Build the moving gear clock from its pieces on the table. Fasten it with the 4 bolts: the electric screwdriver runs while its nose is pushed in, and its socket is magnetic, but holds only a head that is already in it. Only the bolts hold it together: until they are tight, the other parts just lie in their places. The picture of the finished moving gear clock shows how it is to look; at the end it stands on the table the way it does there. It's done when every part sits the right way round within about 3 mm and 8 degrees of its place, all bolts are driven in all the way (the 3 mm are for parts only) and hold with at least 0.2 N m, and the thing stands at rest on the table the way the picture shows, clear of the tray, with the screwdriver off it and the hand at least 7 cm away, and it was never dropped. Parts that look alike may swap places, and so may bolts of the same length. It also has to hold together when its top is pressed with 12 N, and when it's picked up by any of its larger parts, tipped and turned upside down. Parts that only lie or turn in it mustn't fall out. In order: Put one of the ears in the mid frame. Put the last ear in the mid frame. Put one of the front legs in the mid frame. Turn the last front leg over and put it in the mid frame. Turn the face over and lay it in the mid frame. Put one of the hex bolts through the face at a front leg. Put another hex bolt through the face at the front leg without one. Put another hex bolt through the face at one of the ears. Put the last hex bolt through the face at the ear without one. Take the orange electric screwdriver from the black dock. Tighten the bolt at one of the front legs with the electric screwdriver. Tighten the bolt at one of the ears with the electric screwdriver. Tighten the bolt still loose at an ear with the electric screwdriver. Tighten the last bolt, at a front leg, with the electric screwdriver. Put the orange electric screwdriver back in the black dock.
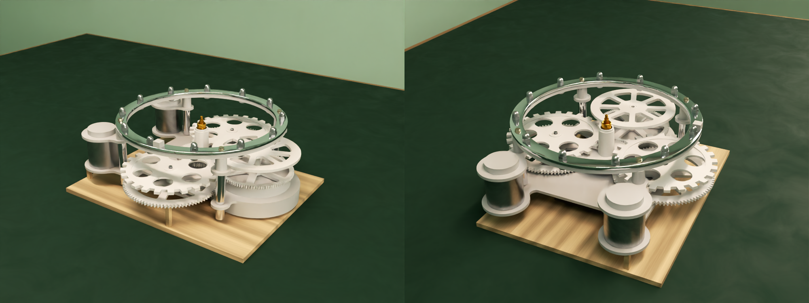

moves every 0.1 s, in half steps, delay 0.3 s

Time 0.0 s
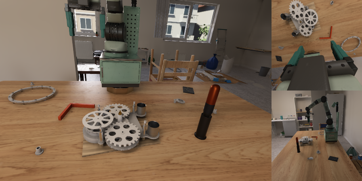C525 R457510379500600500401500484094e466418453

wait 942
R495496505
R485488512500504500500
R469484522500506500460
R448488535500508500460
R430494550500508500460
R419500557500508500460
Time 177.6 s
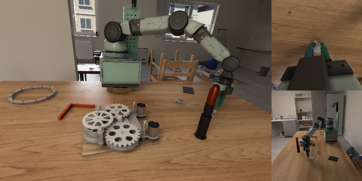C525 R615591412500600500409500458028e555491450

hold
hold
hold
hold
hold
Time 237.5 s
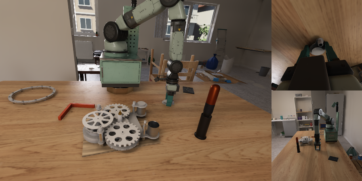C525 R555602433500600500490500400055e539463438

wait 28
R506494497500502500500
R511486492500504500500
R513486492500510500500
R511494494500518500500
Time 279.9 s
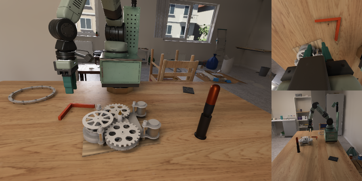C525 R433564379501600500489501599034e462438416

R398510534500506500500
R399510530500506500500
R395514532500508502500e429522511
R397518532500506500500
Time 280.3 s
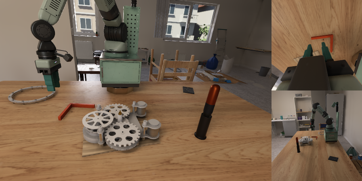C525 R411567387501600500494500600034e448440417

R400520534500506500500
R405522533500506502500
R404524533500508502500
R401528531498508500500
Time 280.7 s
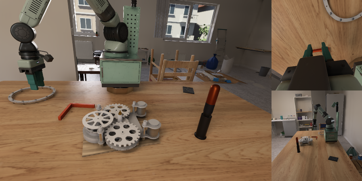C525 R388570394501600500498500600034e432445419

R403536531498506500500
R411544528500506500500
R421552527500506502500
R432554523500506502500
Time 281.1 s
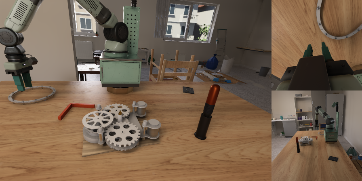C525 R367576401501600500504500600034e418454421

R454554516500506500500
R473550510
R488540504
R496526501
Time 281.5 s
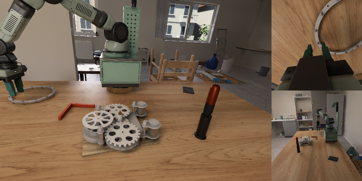C525 R351587406501600500508500600034e405467423

hold
R500504500
hold
hold
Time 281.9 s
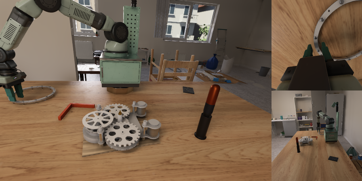C525 R349595407501600500509500600034e401475423

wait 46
R500502500
R500508500
R500518500
R500524500
R500524500
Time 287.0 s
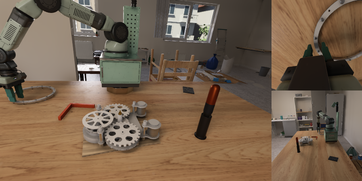C525 R349595407501600500509500600034e401476423

R500520498
R498514498
hold
R500502500
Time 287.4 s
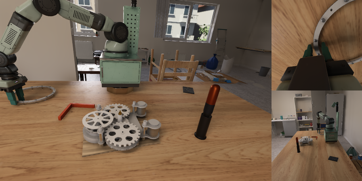C525 R349600407501600500509500600034e400479423

R500500500500500500494
hold
R500500500
R500500500500500500494
R500500500500500500494
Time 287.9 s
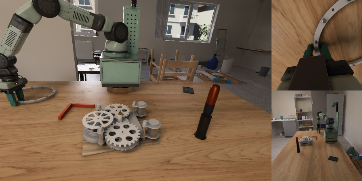C525 R348601407501600500509500600034e399481423

R500500500500500500494
R500500500500500500494
R500500500500500500494
hold
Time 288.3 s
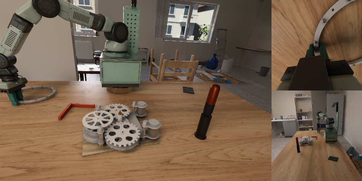C525 R348601407501600500509500600022e399481423

hold
R500500500500502500494
hold
hold
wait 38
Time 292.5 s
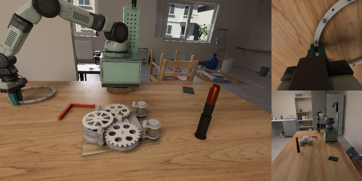C525 R348601407501600500509500600016e399481423

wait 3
R500494500
R501478504
R499458508
R500436516
R501424522500500500500
R503422526
R506426529502498500504
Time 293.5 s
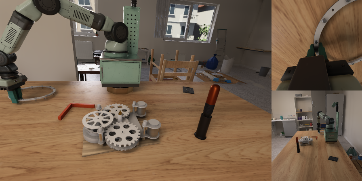C525 R348597407500600500510500600016e400477423

R505428536
R504428544502500500500
R502432548
R503436552
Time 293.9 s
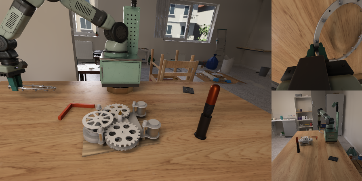C525 R349581413500600499510501600017e404463428

R504438560
R506446562
R506450564
R507456566
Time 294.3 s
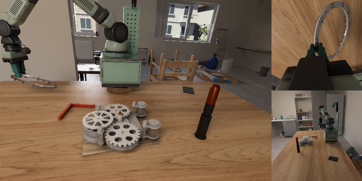C525 R350566423500600499510501600017e408451435

R507462566500500500504
R509470565
R506476564500500500504
R504482560
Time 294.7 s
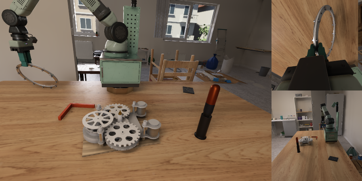C525 R351555437500600500509500600015e412442443

R503484556500500500504
R503486556
R505490554500500500504
R506494546500500500504
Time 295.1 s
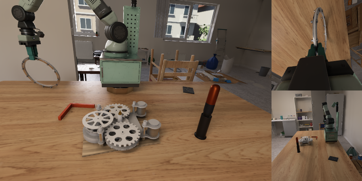C525 R353550450500600500509500600012e414437451

R503496536
R501498524498500498504
R502498512
hold
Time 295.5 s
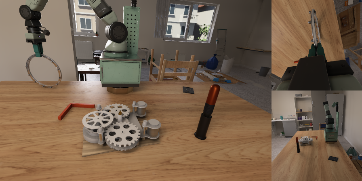C525 R354548462500600500509500600009e415435456

R500498502502500500500
hold
hold
hold
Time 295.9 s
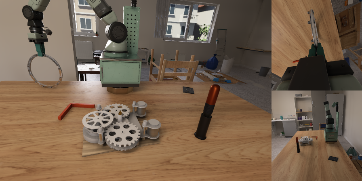C525 R354548465500600499509501600009e414434458

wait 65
R500490500502500502490
R500472500
R505458495498496500500
R515452488494486501500
R529454476490476503500
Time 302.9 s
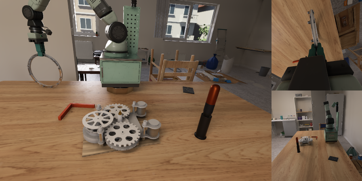C525 R354547465500600500509500600009e415434458

R547462459488470504500
R562468447488468502500
R570470438486468502500
R572472438486468502500
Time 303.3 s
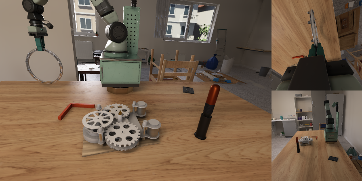C525 R357538462499600496499504600009e422429461

R573474440488470500500
R577478439490470497500
R579480439488470498500
R577482441488470498500
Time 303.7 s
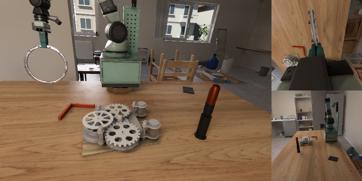C525 R372532450499599486475513596009e435422464

R575482442488470498500
R575484442490472497500
R577488441489472495500
R581490439489472495500
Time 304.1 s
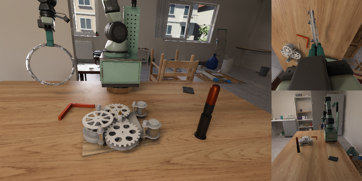C525 R388528437504598478455521587009e446418467

R579488439489472495500
R577488439489472493500
R574490438489472493500
R575494440489472493500
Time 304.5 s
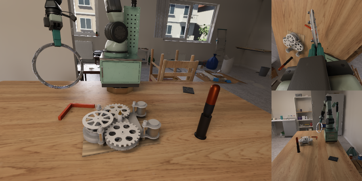C525 R405526424512595472438529573009e453416468

R575494444491472493500
R577494443491472491500
R577494441491472491500
R581498439491472491500
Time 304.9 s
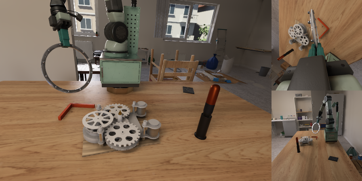C525 R422524410522592469425537556009e456416468

R583502441493472491500
R583502443492470489500
R581500443492470489500
R577498443492472489500
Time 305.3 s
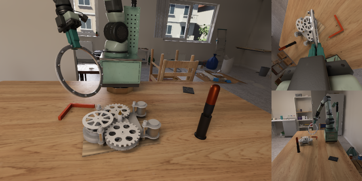C525 R439524398534589469418544536009e456416463

R577500443492470489500
R577504443494468487500
R577508443494468485500e467528436
R572512446494468485500
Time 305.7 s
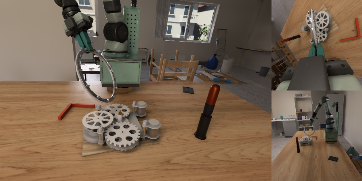C525 R457525385546585474415551515009e453419455

R563512455496468486500
R550514467496472488500
R532518482497480490500
R515526490499486492500
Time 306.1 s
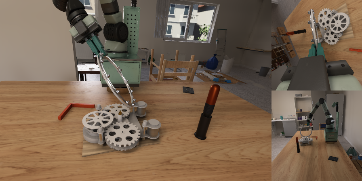C525 R473527373559579484419559493009e448424442

R506536497
R500536500499500496500
R498528500
R498516498
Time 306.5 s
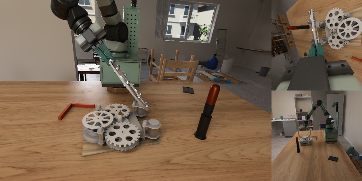C525 R481531369566575494426563479009e444431431

R500506498
hold
hold
hold
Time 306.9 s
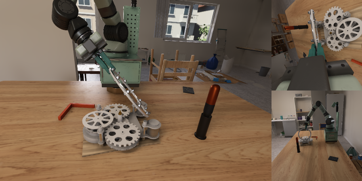C525 R481538368566575494426564478009e442434428

R500496500499500496500
hold
hold
hold
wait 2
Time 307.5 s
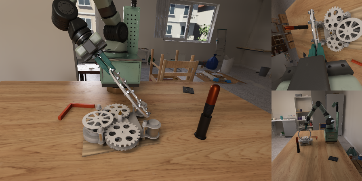C525 R481538368567574494427564478009e441434427

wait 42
R500502500
R500512500
R500520500499498496500
R498520500501498494500
R492518497503500490500
R479520495504502483500
R469526494505502477500
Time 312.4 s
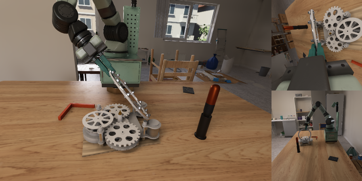C525 R481541368567574494427565478009e440436426

R467532494506500473500
R467536494508500471500
R468536490508500471500
R472540490508500471500
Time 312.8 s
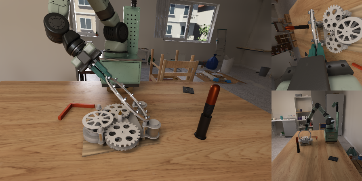C525 R477546367575566496434573480009e432443421

R477542491508500471500
R479542493508502471500
R481542492508502471500
R483538494506502473500
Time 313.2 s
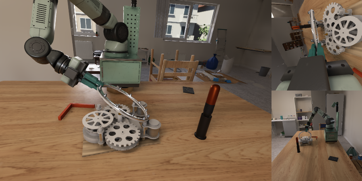C525 R471554366588548500452587485009e420460414

R485538496507502475500
R490534497507500477500
R494528497506500481500
R496524497504500485500
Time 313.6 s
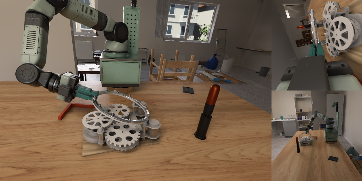C525 R467563364596528502472596491009e411480410

R498522498504500485500
R498522498504502485500
R498522498504502485500
R496522499504500485500
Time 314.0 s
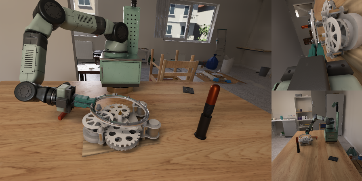C525 R465570364599514503486599496009e409495408

R498520500502500488500
R500514502503500492500
R500506502
hold
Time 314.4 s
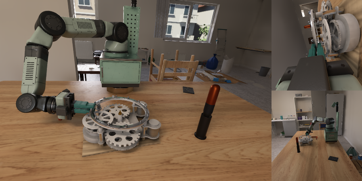C525 R464575363600503503497600499009e408506408

hold
R500500500
hold
hold
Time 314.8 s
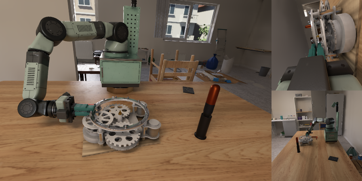C525 R464577364600500503500600500009e408510408

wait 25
R500500500500500502515
R500500500500500502509
hold
hold
hold
hold
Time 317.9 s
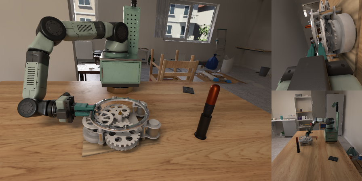C525 R464577363600500503500600500019e408509408

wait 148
R488500500
R471500498500500500496
R457500498
R451500498
R466494504497494504506
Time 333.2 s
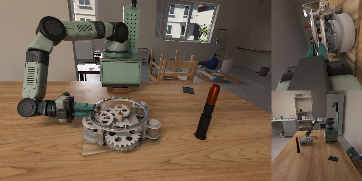C525 R463577364600500503500600500018e408509408

R495484511494486513500
R523470519492480517500
R546456526490478519500
R565448534488476520500
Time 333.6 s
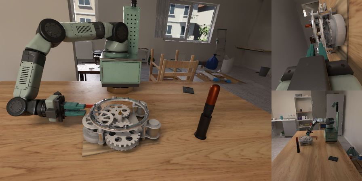C525 R454576364600502505498600499013e406511410

R574448539488476520500
R578448540488476518500
R584446541486476518500
R584448541484478516500
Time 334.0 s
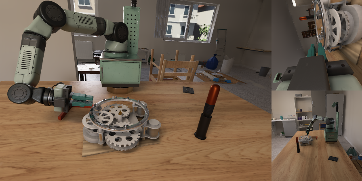C525 R463568369597516520485598491014e411493407

R584450541484478514500
R584452543484478514500
R580454544483478512500
R583454549483478510500
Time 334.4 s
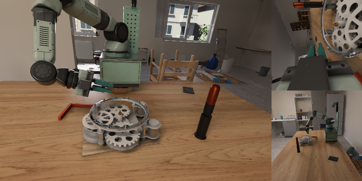C525 R481556378589532533475594477014e421472406

R586454553483478510500
R586456555481478511500
R584460555481478509500
R584468557481480507500
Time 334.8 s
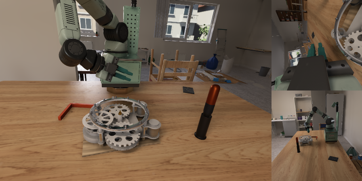C525 R499546388579544542472588461014e434455409

R582474558481480507500
R585478561478478505500
R581486564478478503500
R581490566478478501500
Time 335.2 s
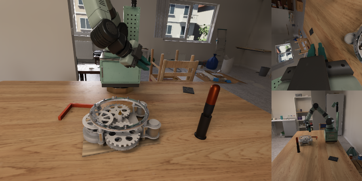C525 R518538400569556547473579445014e447442415

R585490565478478501500
R581494564478478501500
R578502568478478499500
R578508570479478497500
